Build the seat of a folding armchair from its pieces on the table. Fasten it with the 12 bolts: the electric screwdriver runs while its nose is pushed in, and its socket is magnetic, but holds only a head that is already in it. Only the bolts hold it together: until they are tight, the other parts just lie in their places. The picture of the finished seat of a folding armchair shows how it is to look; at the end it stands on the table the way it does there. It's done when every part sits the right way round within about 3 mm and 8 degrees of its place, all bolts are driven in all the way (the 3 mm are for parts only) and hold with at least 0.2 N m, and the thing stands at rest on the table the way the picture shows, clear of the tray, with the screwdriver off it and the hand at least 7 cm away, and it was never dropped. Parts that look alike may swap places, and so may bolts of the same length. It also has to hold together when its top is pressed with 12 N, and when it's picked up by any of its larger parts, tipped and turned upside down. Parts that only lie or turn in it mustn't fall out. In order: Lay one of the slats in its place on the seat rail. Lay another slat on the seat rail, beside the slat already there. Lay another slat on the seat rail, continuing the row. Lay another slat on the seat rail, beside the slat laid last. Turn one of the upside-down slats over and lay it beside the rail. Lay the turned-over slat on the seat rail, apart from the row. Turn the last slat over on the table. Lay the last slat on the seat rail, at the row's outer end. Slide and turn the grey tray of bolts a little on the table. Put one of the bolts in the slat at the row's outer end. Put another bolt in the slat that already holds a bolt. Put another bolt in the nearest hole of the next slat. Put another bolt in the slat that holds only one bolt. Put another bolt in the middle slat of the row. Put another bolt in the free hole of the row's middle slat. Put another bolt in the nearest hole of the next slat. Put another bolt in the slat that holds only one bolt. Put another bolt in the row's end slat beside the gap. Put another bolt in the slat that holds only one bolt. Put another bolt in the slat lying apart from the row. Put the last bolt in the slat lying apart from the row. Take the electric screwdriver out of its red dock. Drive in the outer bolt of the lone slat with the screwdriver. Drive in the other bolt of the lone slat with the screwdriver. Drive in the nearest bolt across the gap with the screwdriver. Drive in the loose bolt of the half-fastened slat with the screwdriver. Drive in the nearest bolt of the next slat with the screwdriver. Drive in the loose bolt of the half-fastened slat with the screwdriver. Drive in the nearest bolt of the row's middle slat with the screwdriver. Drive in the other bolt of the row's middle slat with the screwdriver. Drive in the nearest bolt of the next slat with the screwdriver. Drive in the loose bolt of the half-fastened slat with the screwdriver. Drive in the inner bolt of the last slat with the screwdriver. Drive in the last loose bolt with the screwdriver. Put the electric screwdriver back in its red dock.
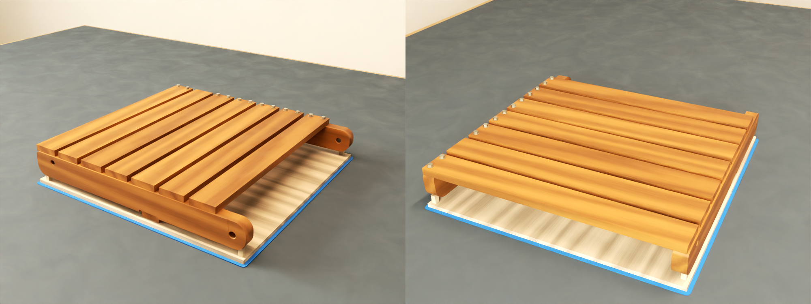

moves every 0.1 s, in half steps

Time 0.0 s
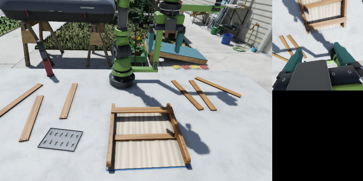C537 R527555388500600500400500493094e486507453

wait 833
R501502502
R508508503
R516518508500498500497
R532538519500496500500
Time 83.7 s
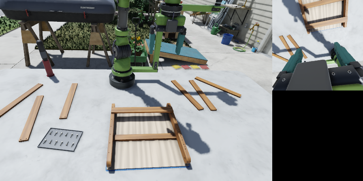C537 R528556389500600500400500493094e486507453

R547554530500494500486
R559566536500492500500
R564572538500490500491
R565576542500490500500
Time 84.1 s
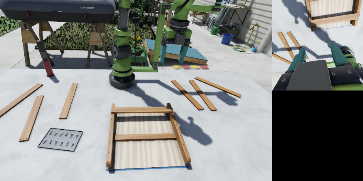C537 R540570396500600500401500487071e488507453

R566578544499492498491
R562578545499492498500
R560576544500492500492
R557576548500492500500
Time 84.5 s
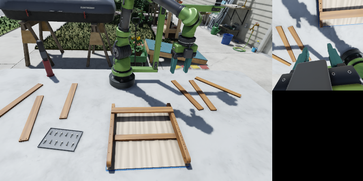C537 R553587405500600500402500481054e493508449

R556578550501492497496
R555578548501492497500
R554576547500492500500
R553574549500492500500
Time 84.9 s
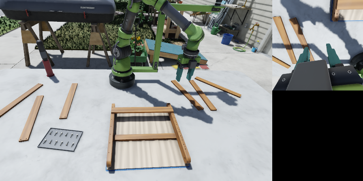C537 R565604416500600501403500475050e502511444

R549576551499492498500
R548580552499492498500
R545582551500492500500
R540580544500494500500e559536480
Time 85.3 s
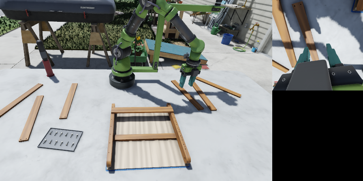C537 R576621427499600500405499470050e515517440

R534574535499496498500
R523556523e535528481
R512534512
R503514503502498499500
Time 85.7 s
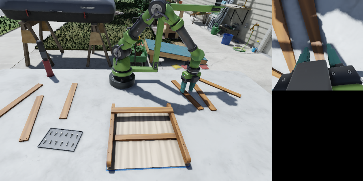C537 R581633432500600500405500468050e523523437

hold
R499500498500500500500
hold
R500500500
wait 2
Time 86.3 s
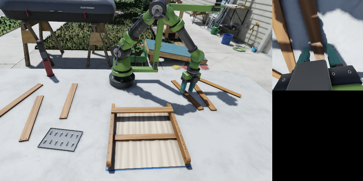C537 R581634433500600500406500467050e524524436

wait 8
R500500500500500500497
R500506500500500500507
R501514502500500500504
R499518503
R499518503e507510491
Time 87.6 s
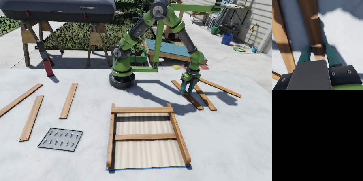C537 R581636433500600500406500467047e525525436

R500512500
hold
hold
R500500500500500500460
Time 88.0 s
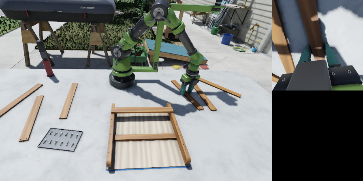C537 R581637433500600500406500467044e526526435

R500500500500500500460
R500500500500500500490
R500500500500500500490
R500500500500500500490
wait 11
R500492500
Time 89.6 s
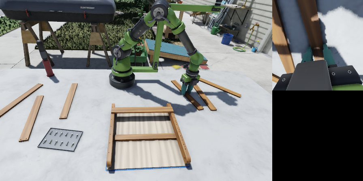C537 R581637433500600500406500467032e526526435

R499480498
R492460486500498500500
R481440469500496500500
R467434451502486499500
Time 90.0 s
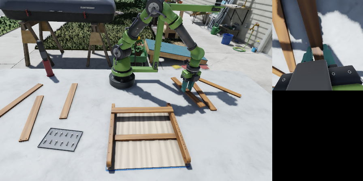C537 R578627428500600500406500465032e520522435

R456442436501476497500
R446454427501466497500
R437464422501460497500
R432470420503456497500
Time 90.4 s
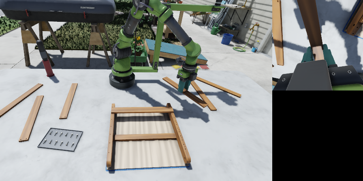C537 R566618413503600502419503442032e506516433

R428474422503452497500
R427480424503450497500
R423486426504450498500
R420492427504450498500
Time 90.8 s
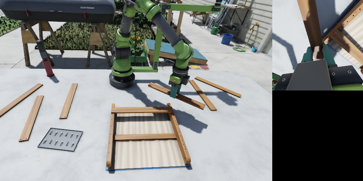C537 R550614396504600506445507417032e496514431

R417494431504450498500
R416500433506448498500
R416506433506448500500
R415510436504450500500
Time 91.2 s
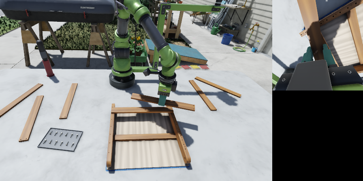C537 R532614382502599512479512403032e488515425

R409514438504454500500
R415522447504460498500
R426534457502470499500
R447538472501482502500
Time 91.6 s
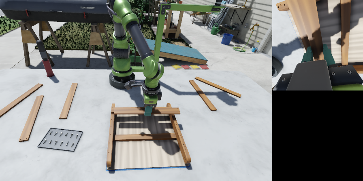C537 R515620372500599514505514401032e481519418

R472532486
R491520495
R497510499
hold
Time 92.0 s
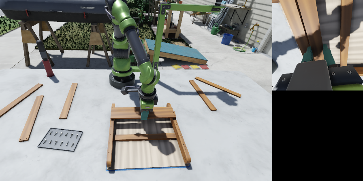C537 R512624371499599514506514401032e480521415

hold
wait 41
R500504500
R500506500
R499506503
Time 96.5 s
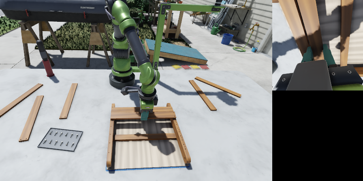C537 R512625371499599514506514401032e480521415

R499504503
hold
R500502500
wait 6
R500500500500500500514
R500500500500500500506
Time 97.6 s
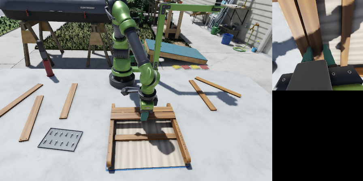C537 R512625371498599514506514401032e480521415

hold
hold
hold
hold
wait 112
